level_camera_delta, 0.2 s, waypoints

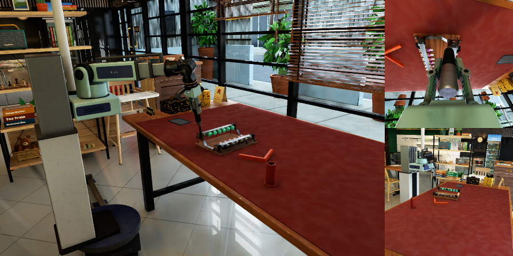R 4 371 1436, 15 96 23, -67 -8 74, 29. Base. Camera 593, -1 31 95, 100 4 0

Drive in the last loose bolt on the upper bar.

R501504501500500500472 B500500500
